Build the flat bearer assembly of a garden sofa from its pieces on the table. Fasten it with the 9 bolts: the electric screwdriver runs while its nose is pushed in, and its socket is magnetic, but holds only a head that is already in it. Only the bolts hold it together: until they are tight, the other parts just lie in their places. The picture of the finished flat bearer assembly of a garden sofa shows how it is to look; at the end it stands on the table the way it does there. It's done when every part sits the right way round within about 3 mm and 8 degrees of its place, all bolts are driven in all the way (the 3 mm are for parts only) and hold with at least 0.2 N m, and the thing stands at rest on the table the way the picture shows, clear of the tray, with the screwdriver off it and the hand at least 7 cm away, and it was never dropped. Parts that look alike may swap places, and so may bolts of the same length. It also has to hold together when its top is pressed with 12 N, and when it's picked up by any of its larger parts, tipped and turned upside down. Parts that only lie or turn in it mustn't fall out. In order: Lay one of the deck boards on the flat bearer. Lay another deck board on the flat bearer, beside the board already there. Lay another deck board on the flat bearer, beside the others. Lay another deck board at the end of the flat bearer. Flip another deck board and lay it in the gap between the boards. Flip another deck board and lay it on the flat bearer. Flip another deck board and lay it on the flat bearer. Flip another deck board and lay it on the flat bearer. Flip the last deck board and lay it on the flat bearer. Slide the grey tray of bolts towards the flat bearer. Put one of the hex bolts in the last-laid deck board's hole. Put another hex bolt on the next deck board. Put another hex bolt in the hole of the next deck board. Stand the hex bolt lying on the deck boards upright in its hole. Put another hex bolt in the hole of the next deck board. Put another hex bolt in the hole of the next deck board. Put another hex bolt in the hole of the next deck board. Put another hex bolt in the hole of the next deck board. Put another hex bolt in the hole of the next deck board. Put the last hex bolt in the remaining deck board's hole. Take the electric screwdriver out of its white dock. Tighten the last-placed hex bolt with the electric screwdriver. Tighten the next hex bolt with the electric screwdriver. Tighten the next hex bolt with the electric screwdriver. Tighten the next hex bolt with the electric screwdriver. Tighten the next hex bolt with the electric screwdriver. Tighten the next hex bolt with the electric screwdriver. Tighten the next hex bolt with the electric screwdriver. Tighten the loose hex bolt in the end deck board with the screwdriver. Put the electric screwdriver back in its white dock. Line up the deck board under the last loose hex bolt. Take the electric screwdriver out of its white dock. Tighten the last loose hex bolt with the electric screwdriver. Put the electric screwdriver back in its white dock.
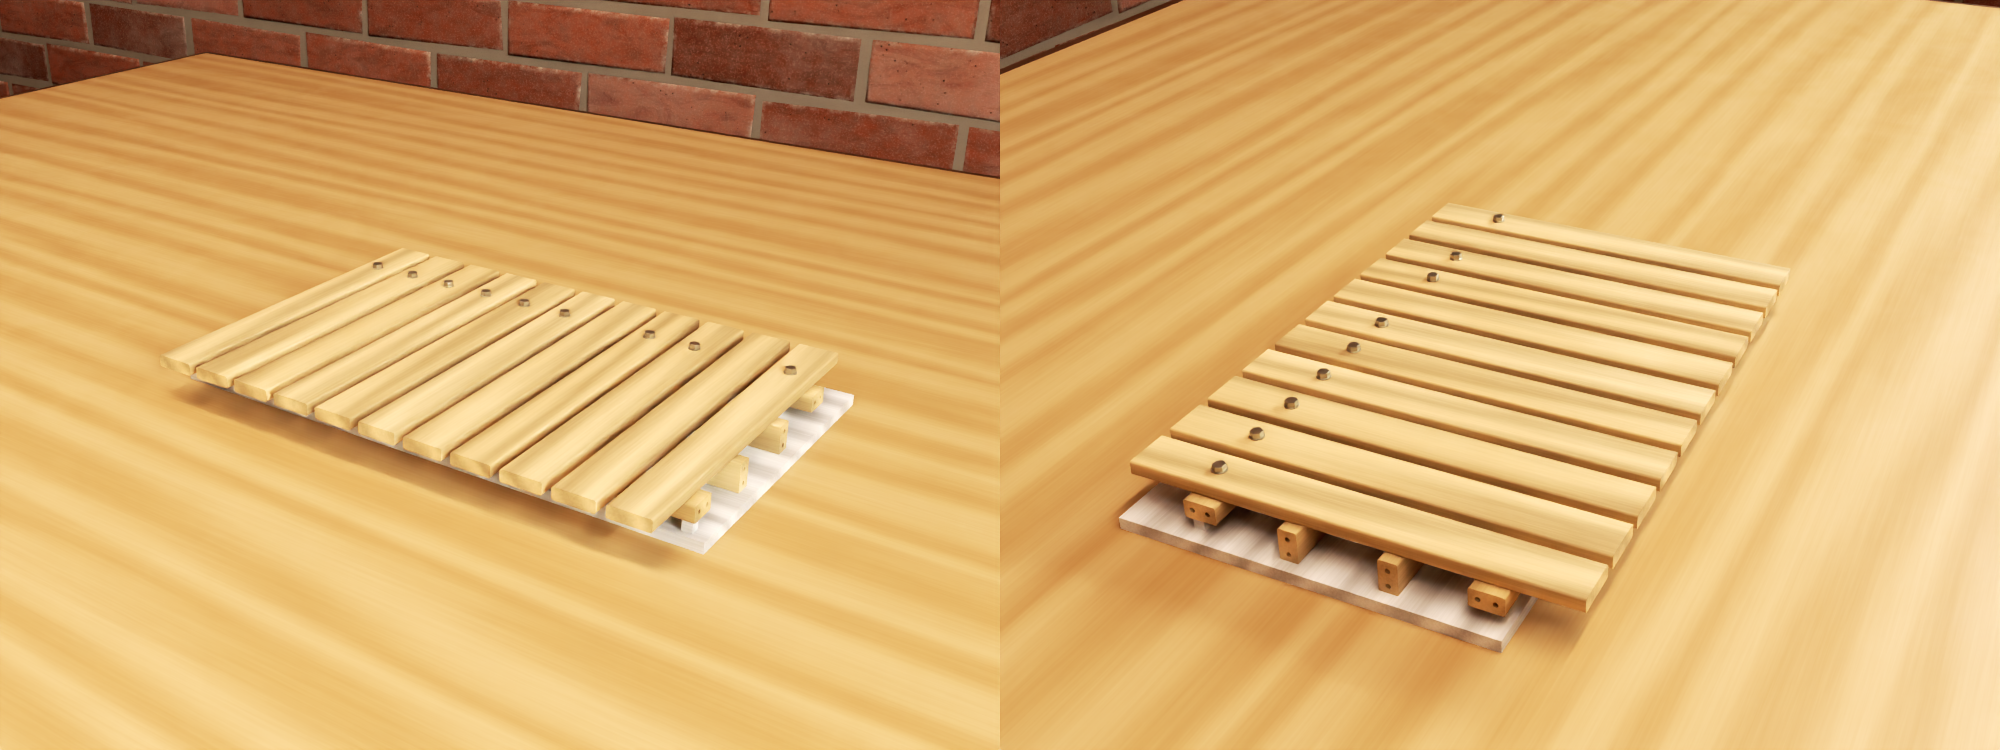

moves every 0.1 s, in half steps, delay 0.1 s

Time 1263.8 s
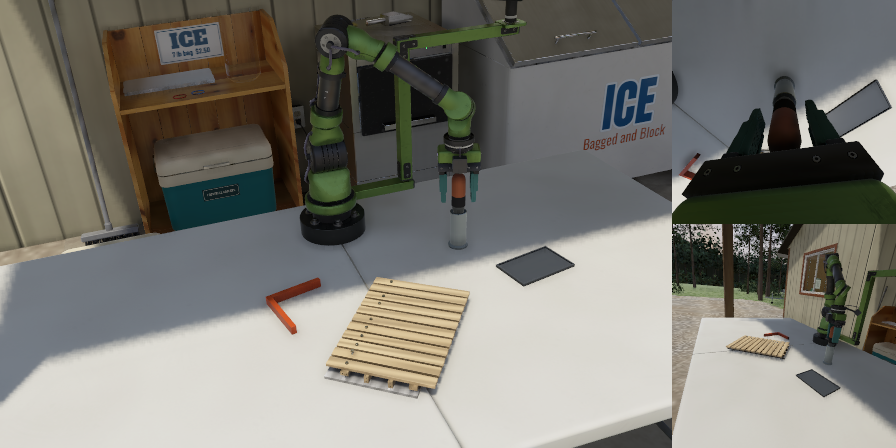C529 R557684596500600500599500489058e491585608

hold
R500500500
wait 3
R500500500500500500460
R500500500500500500460
R500500500500500500460
hold
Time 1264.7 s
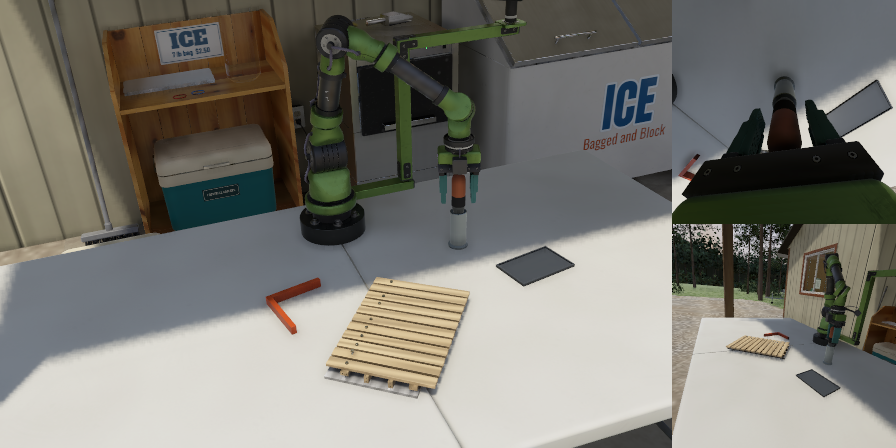C529 R556684596500600500599500489054e491585608

R500500500500500500460
R500500500500500500460
hold
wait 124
R500496500
R500490500
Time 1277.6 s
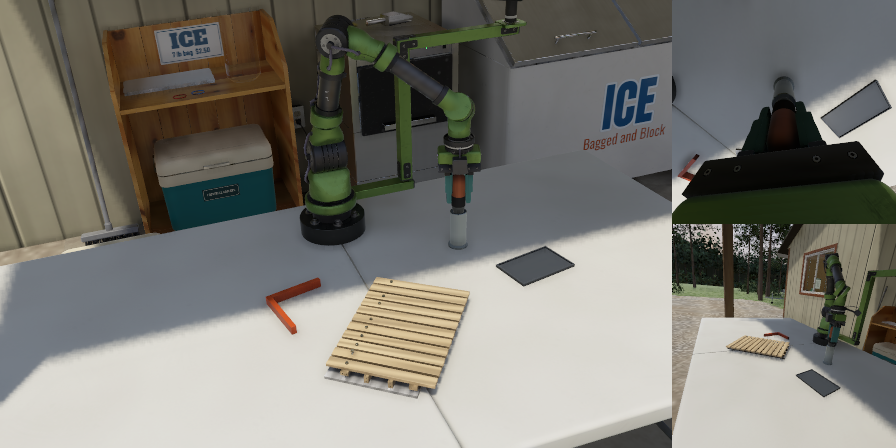C529 R557684596500600500599500489033e491585608

R500480502
R502470502
R502458500
R500446500
R500436500
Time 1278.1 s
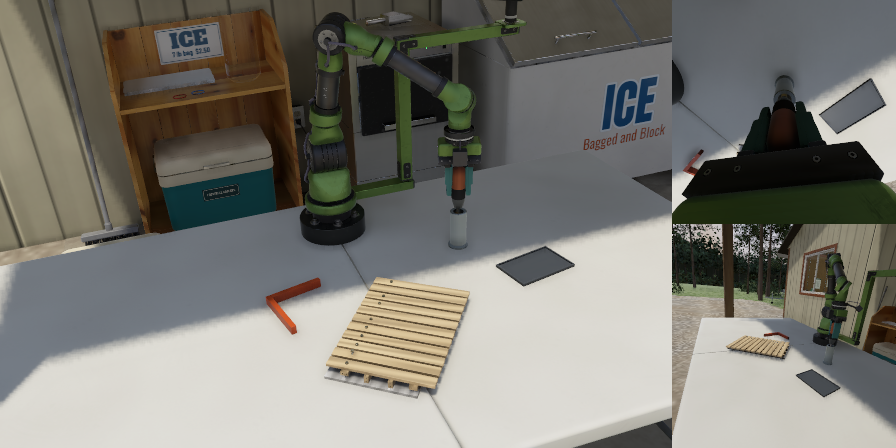C529 R557676596500600500599500489033e489584615

R498430496500502500500
R495432489500504500500
R488440479500510500500
R478454462500520500500
R465468446500528500500
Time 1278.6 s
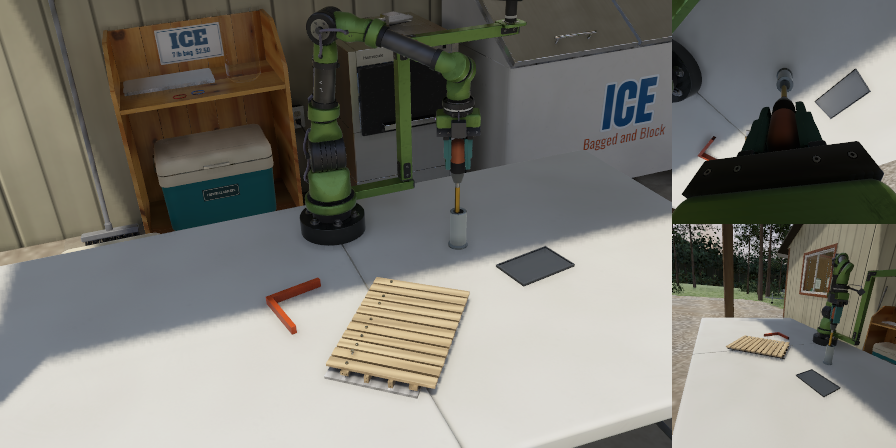C529 R555659593500600500599500483033e486583626

R453484431500536502500
R446494420500542502500
R444500416500544500500
R444502416498544500500
R444504416498544500500
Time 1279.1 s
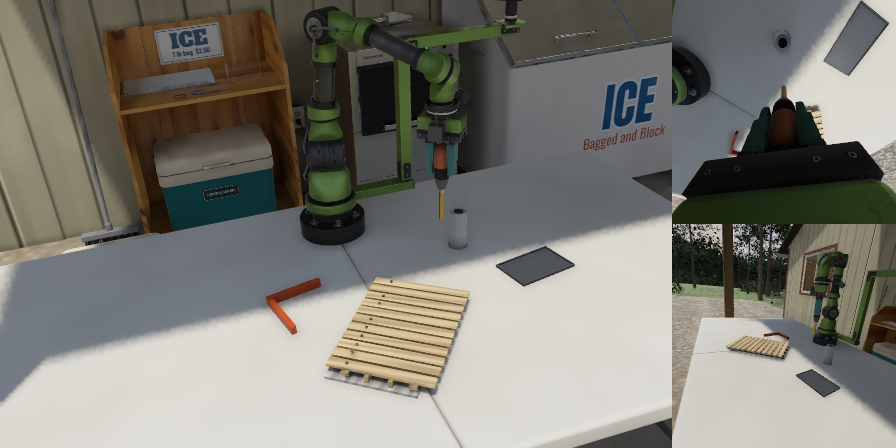C529 R543656575500600501588500452033e485583625

R444506414500546500500
R442508414500546500500
R442510416500544500500
R446512418500544502500
R446514418500544502500e480512440
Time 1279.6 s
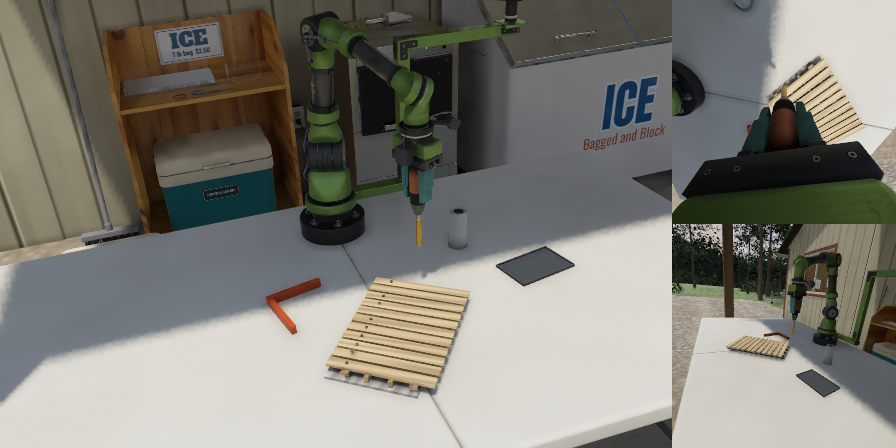C529 R525659549500600501556501417033e483584610

R446516416498544500500
R444518414498544500500
R444520416498544500500
R444520416500544500500
R446522414500544500500
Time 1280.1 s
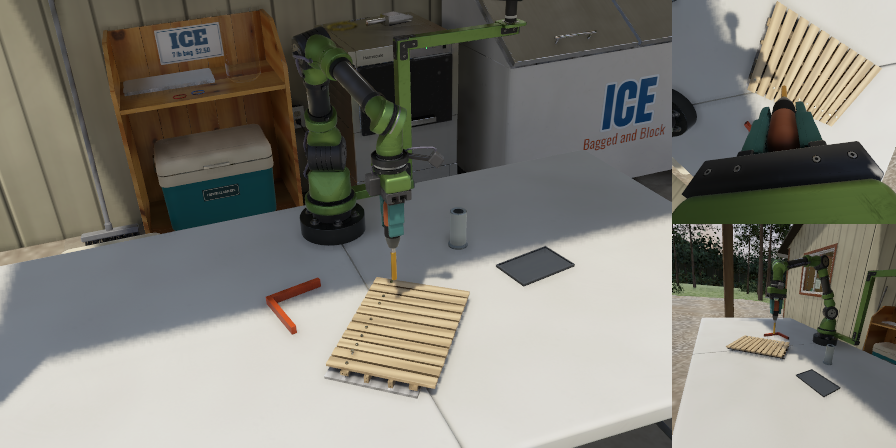C529 R510664526500600500517500401033e478590593

R448526416498544500500
R448528416498542500500
R450526419498540500500
R457524427500538500500
R464518442500530502500
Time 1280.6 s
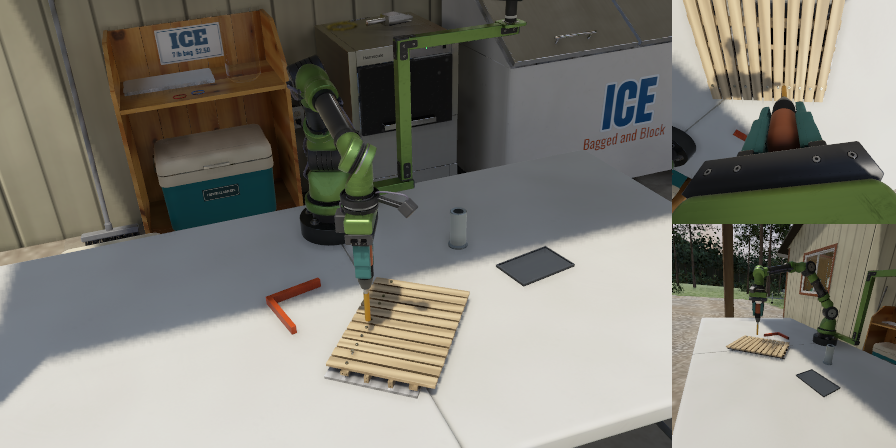C529 R497671505500600500480501402033e476599578

R474512459498520502500
R484506474498512500500
hold
R498500498500502500500
hold
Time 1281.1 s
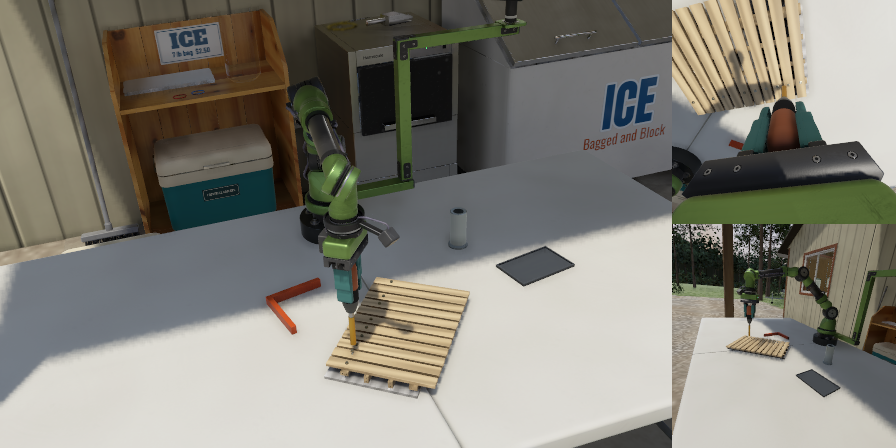C529 R490674495500600500462500407033e476606571

hold
hold
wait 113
R499500494
R497502490498500498500
R495504489
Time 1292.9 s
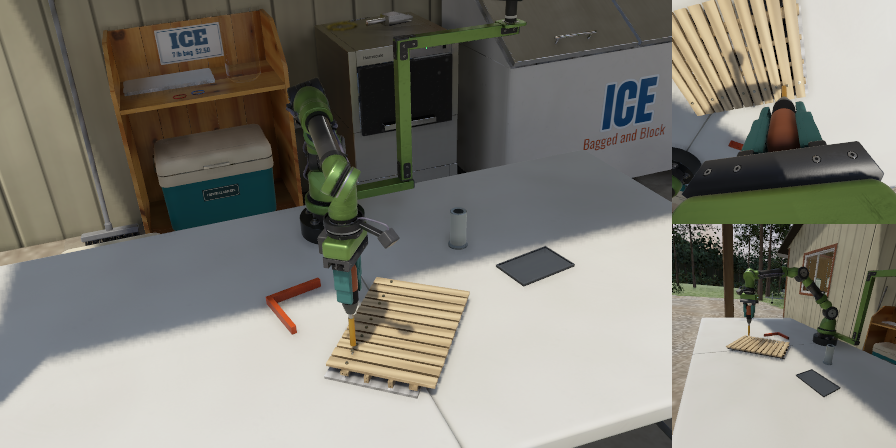C529 R490675494500600500462500407033e475607570

R495506491
R499506494
R500506498
R500506500
R500508502
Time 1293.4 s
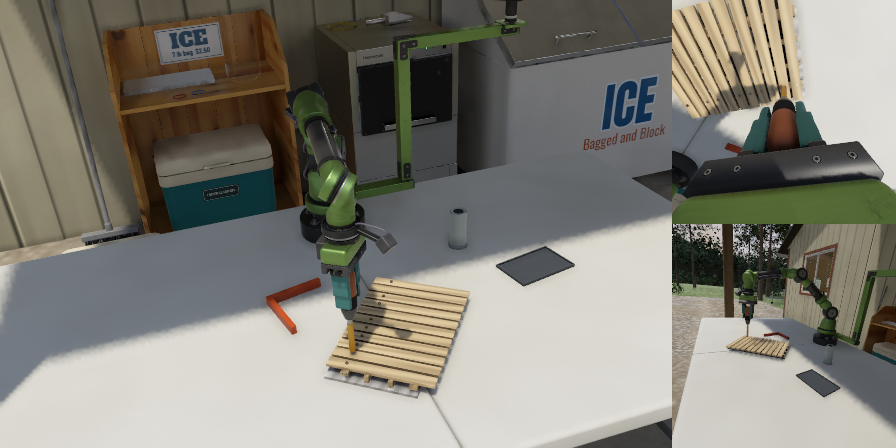C529 R489676493500600500462500407033e475608569

R500512500
R500512500e490504497
hold
R500510500
hold
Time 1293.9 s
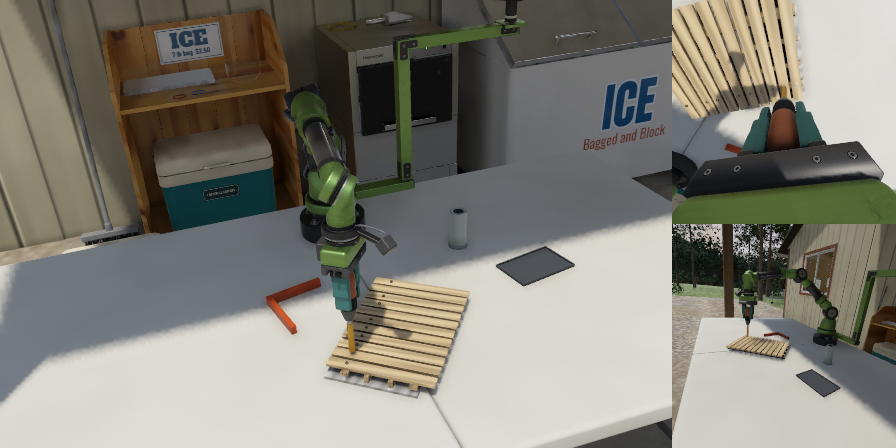C529 R489677493500600500462500408033e474608568

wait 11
R502510500
hold
hold
R500512500
hold
hold
hold
hold
hold
hold
hold
hold
hold
hold
R500510500
R500508500
R500504500
R500500500
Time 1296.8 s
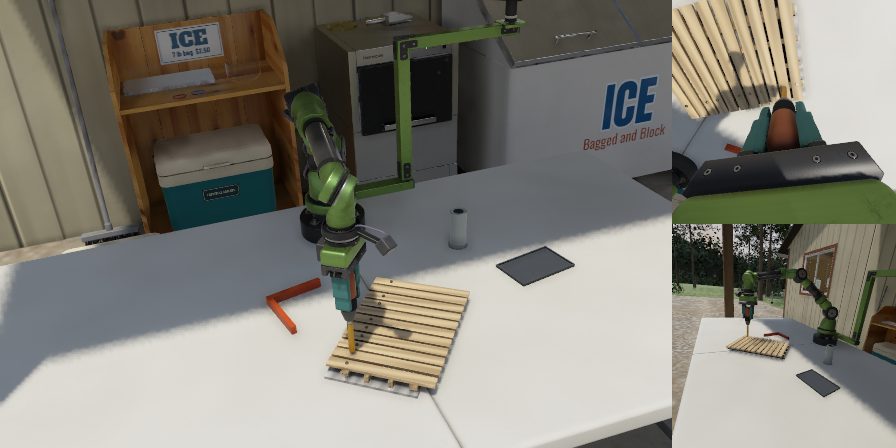C529 R489677493500600500462500408033e474608568

hold
R500504498
R500508498
R500512500
R500514500
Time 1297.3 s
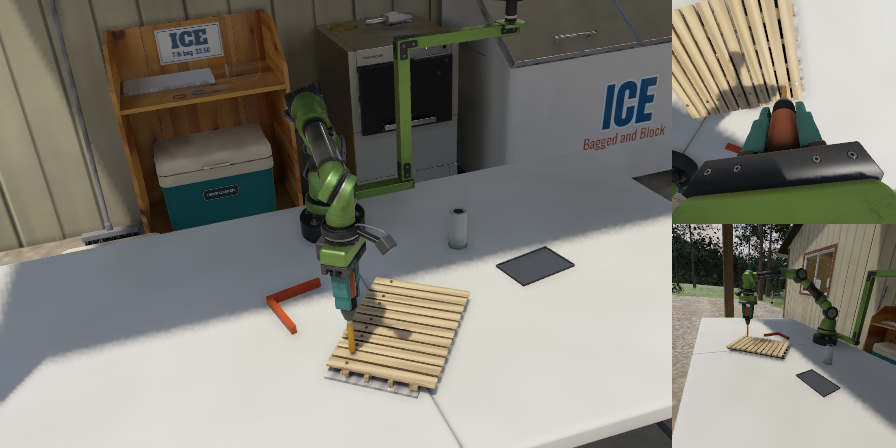C529 R489677493501600500462500408033e474609568

R500514500
hold
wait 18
R498512500
hold
R500514500
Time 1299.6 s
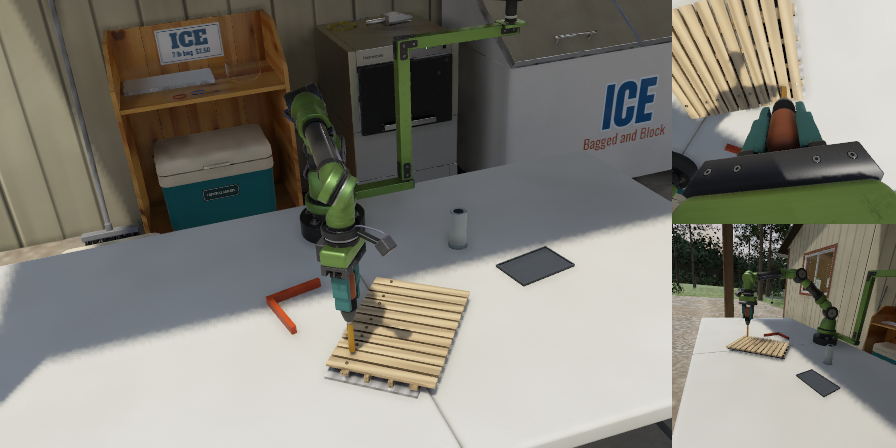C529 R489677493501600500462500408033e474609568

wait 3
R498516500
hold
hold
R500518500
R500518498
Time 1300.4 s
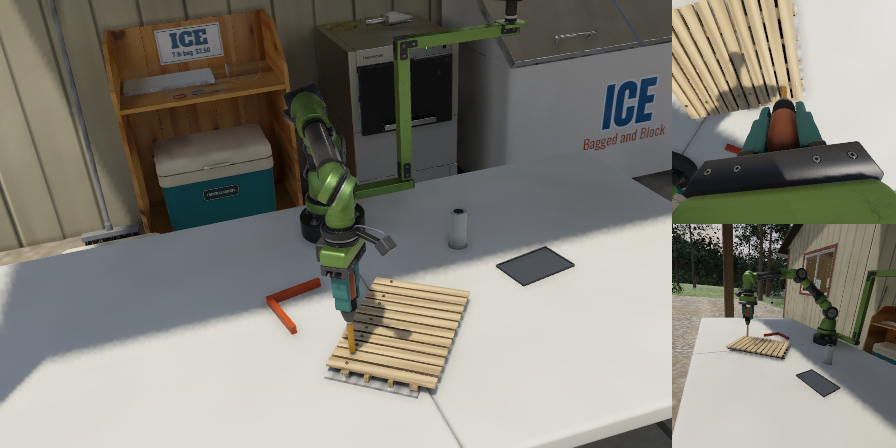C529 R489677493501600500462500408033e474609568

hold
R500520500
R500520500
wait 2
R500522500
hold
R500498500
hold
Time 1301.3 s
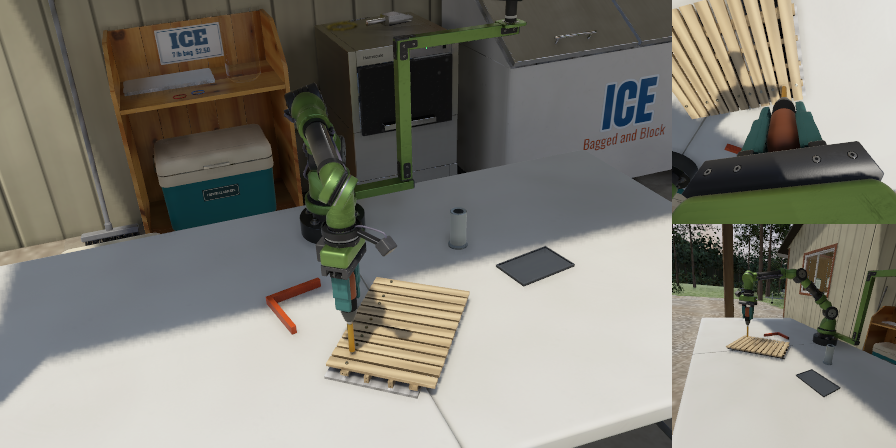C529 R489677493500600500462500408033e474609568

hold
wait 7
R500502500
hold
hold
hold
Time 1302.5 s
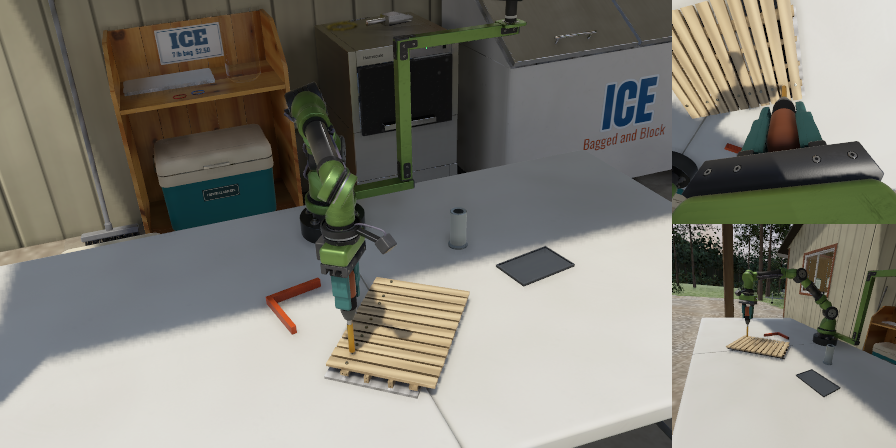C529 R489676492501600499462500407033e474608569

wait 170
R500504502
hold
R498502502
hold
hold
R500500502
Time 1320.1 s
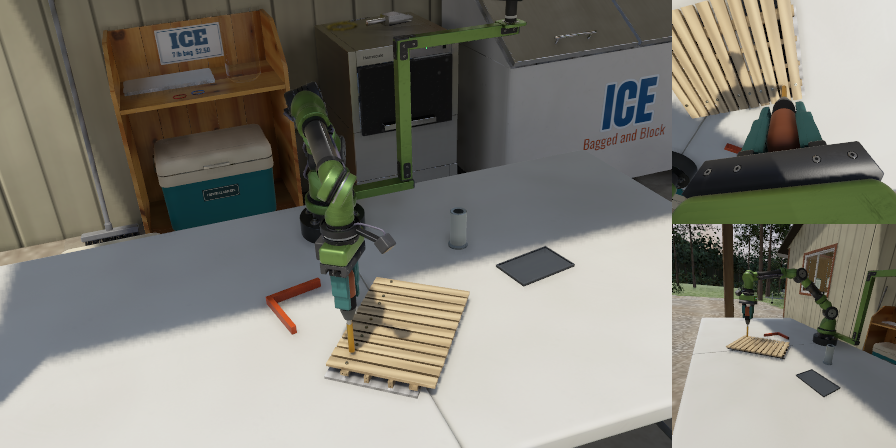C529 R489676492501600499462499407033e474608569

hold
hold
hold
hold
hold
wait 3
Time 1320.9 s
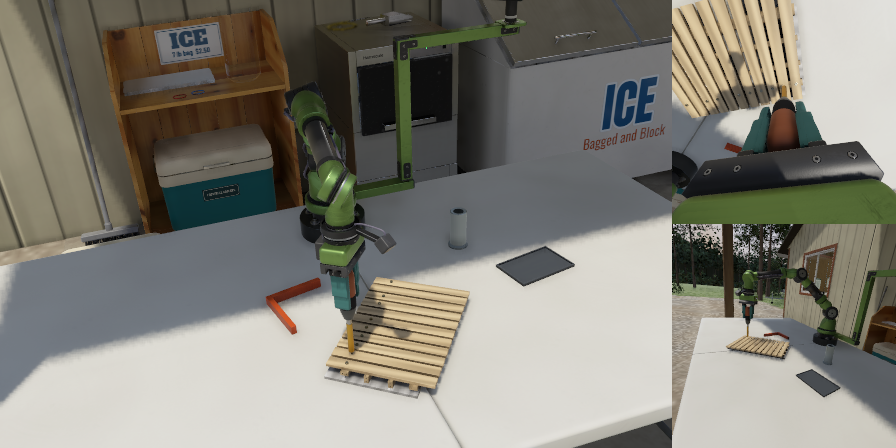C529 R489676493501600499462500407033e474608569

hold
hold
hold
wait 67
R500502498
hold
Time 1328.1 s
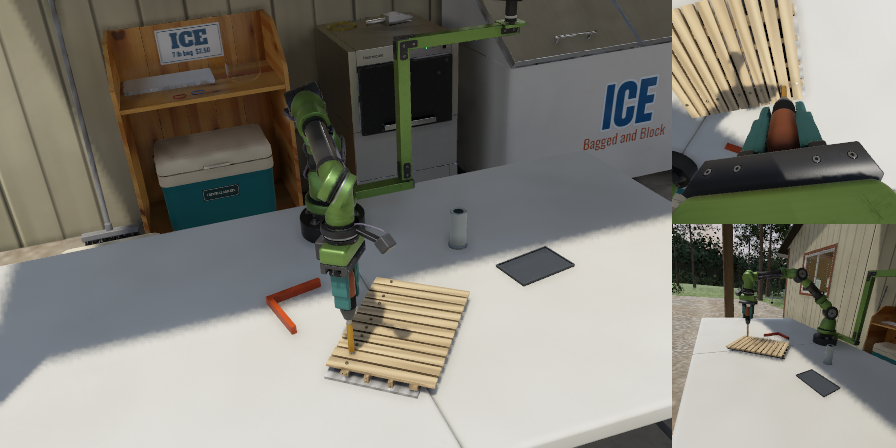C529 R489676493501600499462500407033e474608569

R500504500
R500506500
R500508500
R500510500
R500510502
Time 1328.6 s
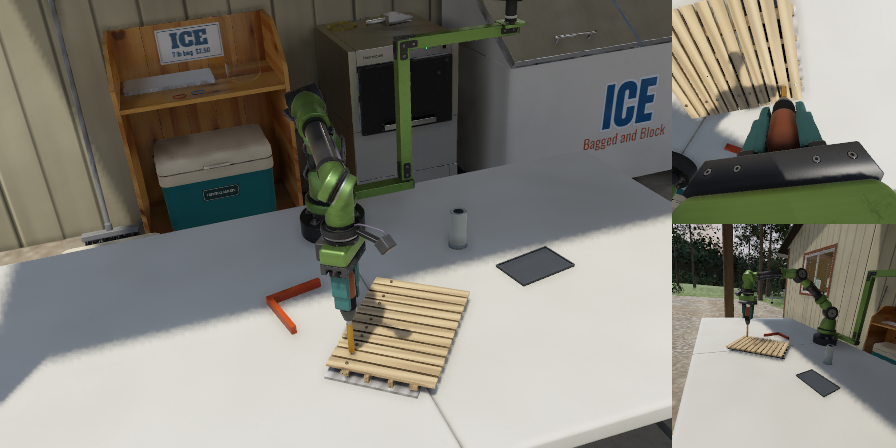C529 R489677492501600499462500407033e474608569

R500510502
R500510502
R500510500
hold
hold
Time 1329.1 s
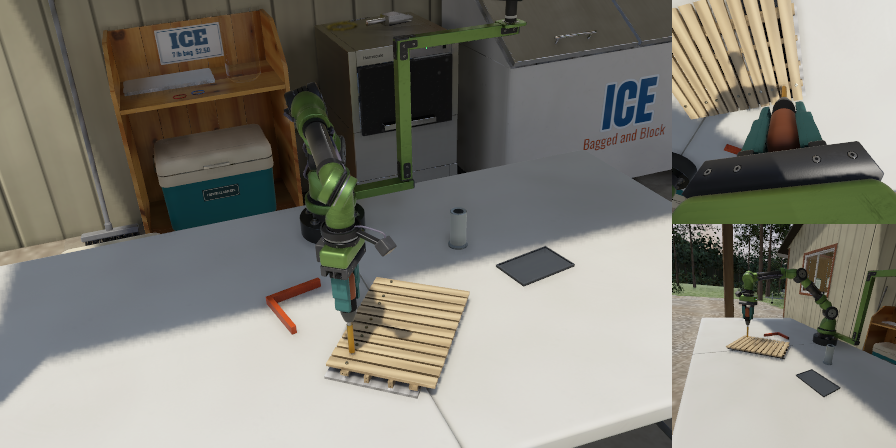C529 R489678493501600499462500408033e474608569

hold
hold
hold
hold
hold
